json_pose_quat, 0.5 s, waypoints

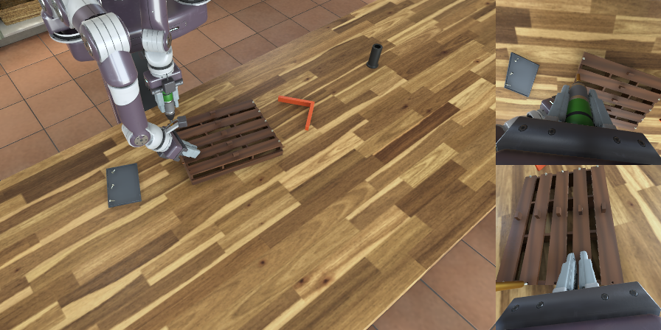R 406 -13 61, 1 67 -74, 100 0 0, 10. L 304 -32 184, 0 -1 -100, 0 100 -1, 34. Base. Camera 1205 -315 1022, -54 34 -77, 52 85 1
{"right": {"position": [0.406, -0.013, 0.061], "rotation": [0.253, -0.661, -0.659, -0.256], "gripper": 0.010}, "left": {"position": [0.304, -0.032, 0.184], "rotation": [0.002, 0.000, 1.000, -0.003], "gripper": 0.034}, "base": [0.000, 0.000, 0.000]}

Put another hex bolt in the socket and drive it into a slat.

{"right": {"position": [0.406, -0.013, 0.058], "rotation": [0.251, -0.661, -0.659, -0.255]}, "left": {"position": [0.304, -0.031, 0.180], "gripper": 0.000}}
